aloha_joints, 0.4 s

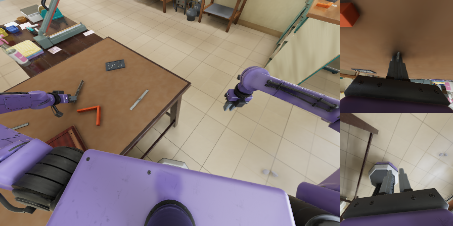R joints 104 56 69 109 -57 -95 -109, 479 -231 111, 0 0 -100, 16 -99 0, 19. L joints 157 70 -36 77 25 -19 -79, 432 712 18, 60 13 -79, -20 98 0, 3. Torso joints 692. Base. Camera 114 12 629, 47 9 -88, 19 -98 0
[2.739, 1.228, -0.620, 1.337, 0.441, -0.337, -1.374, 0.03, 1.813, 0.974, 1.212, 1.908, -0.994, -1.651, -1.905, 0.20, 0.692, 0.000, 0.000, 0.000]

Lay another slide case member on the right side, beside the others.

[2.999, 1.161, -0.894, 1.568, 0.748, -0.240, -1.753, 0.00, 1.813, 0.974, 1.212, 1.908, -0.995, -1.651, -1.905, 0.20, 0.692, 0.000, 0.000, 0.000]
